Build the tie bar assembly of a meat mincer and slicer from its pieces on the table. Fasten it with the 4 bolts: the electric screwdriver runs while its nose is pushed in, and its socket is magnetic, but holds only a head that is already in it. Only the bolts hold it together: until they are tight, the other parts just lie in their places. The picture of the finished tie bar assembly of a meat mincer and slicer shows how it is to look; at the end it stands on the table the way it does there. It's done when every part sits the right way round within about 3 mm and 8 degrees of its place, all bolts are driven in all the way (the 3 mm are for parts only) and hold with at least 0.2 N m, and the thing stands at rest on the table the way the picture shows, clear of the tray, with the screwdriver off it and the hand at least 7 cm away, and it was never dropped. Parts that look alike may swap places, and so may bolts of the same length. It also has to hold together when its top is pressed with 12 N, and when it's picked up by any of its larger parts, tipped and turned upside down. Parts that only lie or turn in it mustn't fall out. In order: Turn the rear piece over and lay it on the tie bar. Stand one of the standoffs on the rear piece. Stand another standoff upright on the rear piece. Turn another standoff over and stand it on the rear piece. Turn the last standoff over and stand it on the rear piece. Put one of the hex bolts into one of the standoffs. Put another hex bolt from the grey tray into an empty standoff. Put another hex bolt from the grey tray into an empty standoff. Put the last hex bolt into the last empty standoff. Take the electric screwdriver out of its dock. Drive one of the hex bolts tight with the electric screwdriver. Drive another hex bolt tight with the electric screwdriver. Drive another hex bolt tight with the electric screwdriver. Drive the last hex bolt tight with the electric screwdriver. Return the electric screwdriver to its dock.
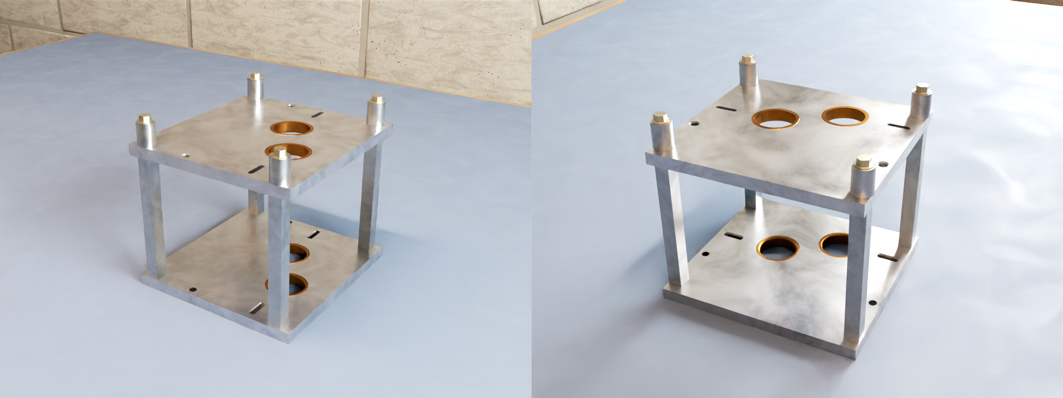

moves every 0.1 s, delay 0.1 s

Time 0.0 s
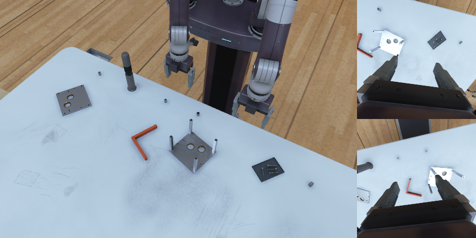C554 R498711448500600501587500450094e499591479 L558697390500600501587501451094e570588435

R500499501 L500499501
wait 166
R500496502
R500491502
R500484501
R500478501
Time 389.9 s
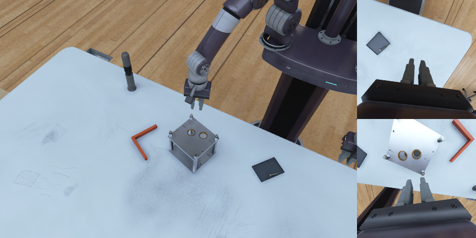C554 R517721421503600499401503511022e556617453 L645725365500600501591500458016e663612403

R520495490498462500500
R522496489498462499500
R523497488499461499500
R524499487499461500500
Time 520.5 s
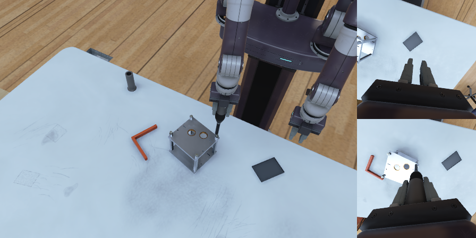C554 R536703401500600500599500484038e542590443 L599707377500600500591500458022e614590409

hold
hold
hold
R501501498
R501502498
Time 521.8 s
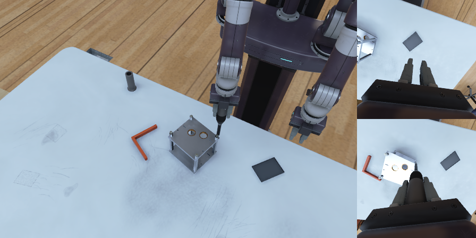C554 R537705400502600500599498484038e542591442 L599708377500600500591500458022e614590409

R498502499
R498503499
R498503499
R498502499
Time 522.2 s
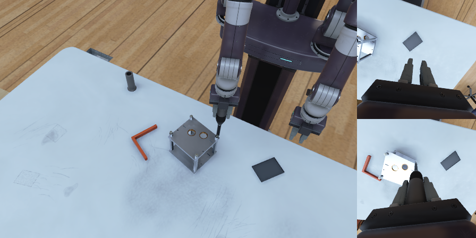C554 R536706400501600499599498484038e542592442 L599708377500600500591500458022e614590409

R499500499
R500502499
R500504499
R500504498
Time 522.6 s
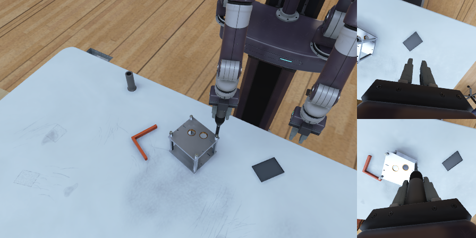C554 R536708401501600499599499484038e542593441 L599707377500600500591500458022e614590409

R500503498
hold
hold
hold
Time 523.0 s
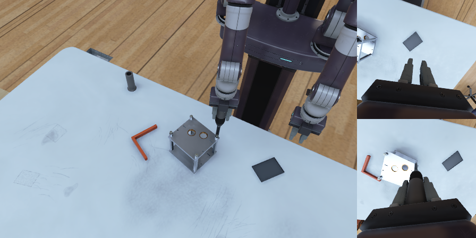C554 R536708400501600499599499484038e542594440 L599708377500600500591500458022e614590409

R498501499
hold
hold
R499500499
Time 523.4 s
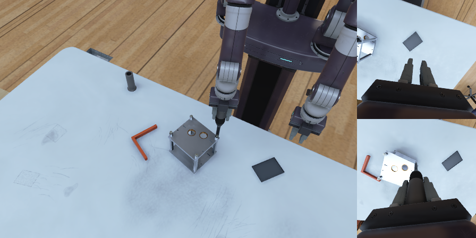C554 R536708400501600499599499484038e542594440 L599708377500600500591500458022e614590409

R499498499
R499494499
R499489500
R499484500
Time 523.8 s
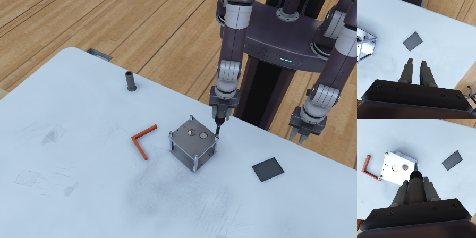C554 R536707400501600499599499484038e542593441 L599708377500600500591500458022e614590409

R500480500
R500479500
R500481500
R500485501
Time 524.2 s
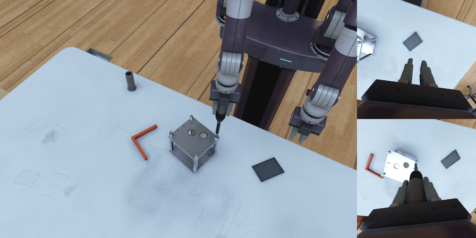C554 R536700400500600497599499484038e543589445 L599708377500600500591500458022e614590409

R501490501
R501494501
hold
hold
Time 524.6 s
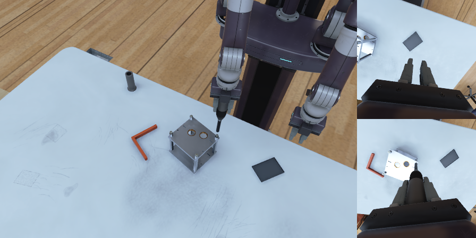C554 R536697400500600497599499484038e543586447 L599708377500600500591500458022e614590409

R500498501
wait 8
R500497501
R500495501
R500493500
R501493499
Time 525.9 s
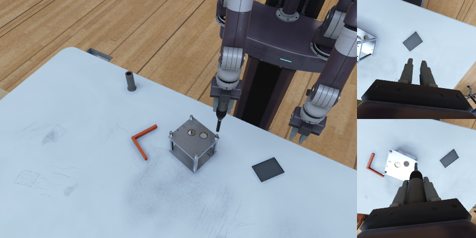C554 R536696399500600497599499484038e543586447 L599708377500600500591500458022e614590409

R501494498
R500496498
R500497498499499500500
hold
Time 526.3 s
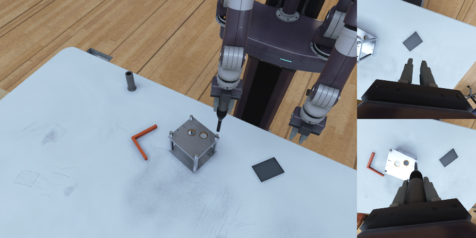C554 R536695398500600497599499485038e543586447 L599708377500600500591500458022e614590409

hold
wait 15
R501498502
R501497503499500501500
R500497503498500501500
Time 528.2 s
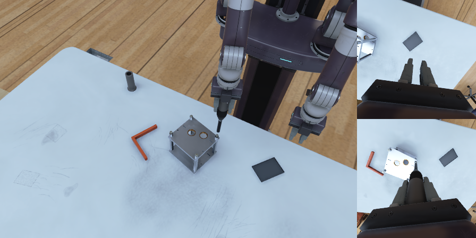C554 R536695398500600496599499485038e543586447 L599708377500600500591500458022e614590409

R500497504498500500500
R500498504498500500500
R500498503
hold
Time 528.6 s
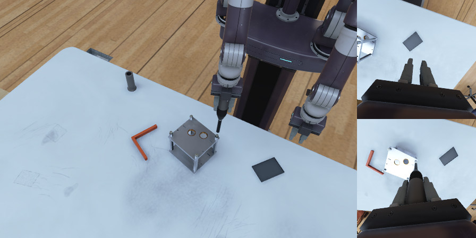C554 R536694399499600493599500485038e544584449 L599708377500600500591500458022e614590409

hold
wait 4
R501499501
R501502501
R501504501
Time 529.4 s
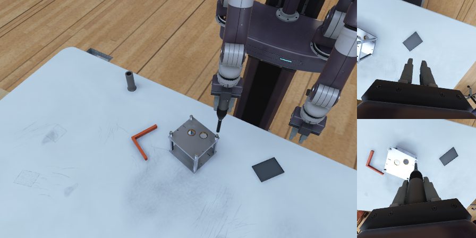C554 R536695399499600494599500485038e544585448 L599708377500600500591500458022e614590409

R500505501499500500500
R500505501
R500504502
R500504501
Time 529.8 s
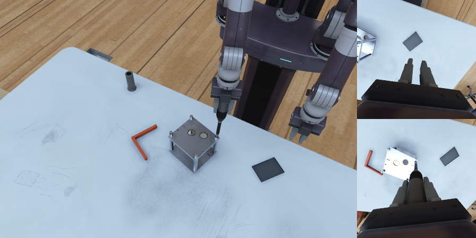C554 R536698399499600493599500485038e543586447 L599708377500600500591500458022e614590409

R501505501
R501505502
R500505502
R500505501
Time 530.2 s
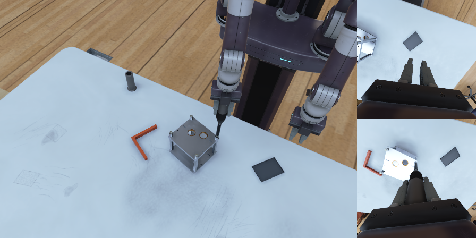C554 R536701399499600493599500485038e543588446 L599708377500600500591500458022e614590409

R500506501
hold
R500503502
hold
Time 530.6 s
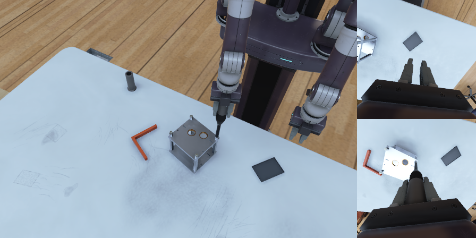C554 R536701399498600492599501485038e543588445 L599708377500600500591500458022e614590409

R502504502
hold
hold
R500505503
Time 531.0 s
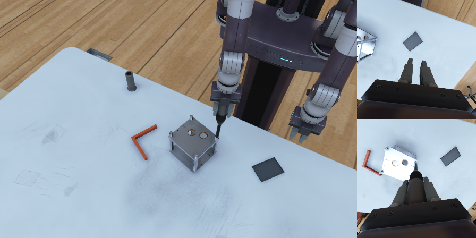C554 R536701398497600492599501485038e543589445 L599708377500600500591500458022e614590409

hold
hold
hold
hold
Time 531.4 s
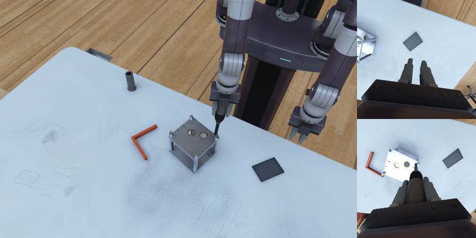C554 R536702400499600496599501485038e543589444 L599707377500600500591500458022e614590409

R501503497
hold
R496504502
hold
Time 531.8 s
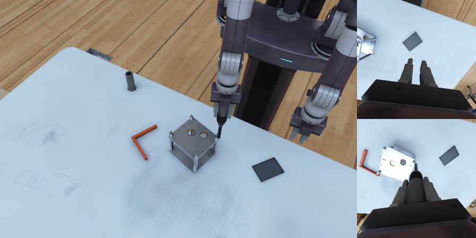C554 R536703398499600490599499485038e543589445 L599708377500600500591500458022e614590409

R501505506
hold
hold
R505504499
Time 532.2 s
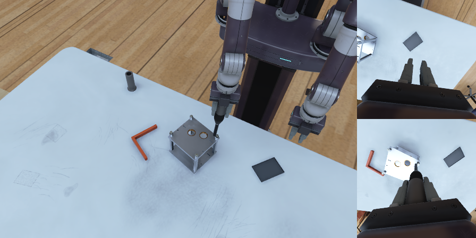C554 R536703400497600495599502485038e543590444 L599707378500600500591500458022e614590409

hold
R498505496
R495504500
R497505506
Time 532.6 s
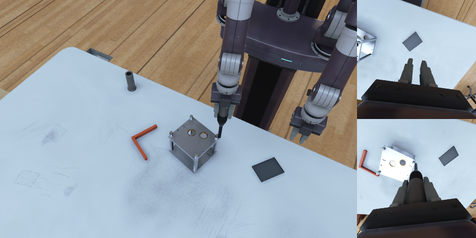C554 R537703398501600491599498485038e542589444 L600708377500600500591500458022e614590409

hold
hold
hold
R505506499
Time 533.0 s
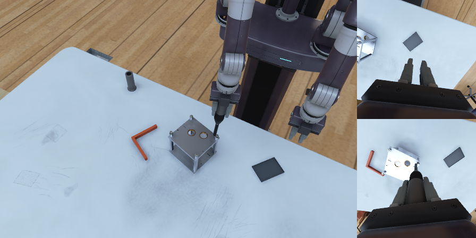C554 R535703400497600495599503485038e544589444 L599707378500600500591500458022e614590409

R502504496
hold
hold
R496502504
